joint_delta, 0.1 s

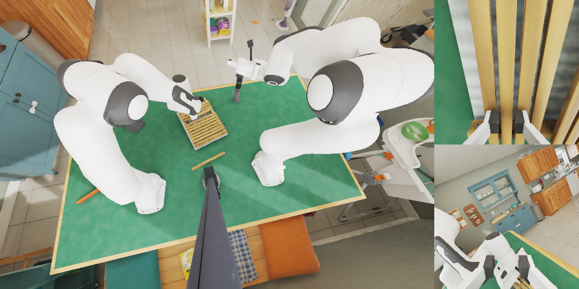R joints -8 -18 5 157 113 83 -112, 495 -202 379, 42 90 13, 81 -31 -50, 30. L joints 47 25 -10 132 12 24 -47, 485 54 59, 0 -1 -100, -96 -28 1, 19. Camera -105 -11 887, 35 -7 -93, -21 -98 0

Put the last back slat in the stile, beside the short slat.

L501494498501498504502510
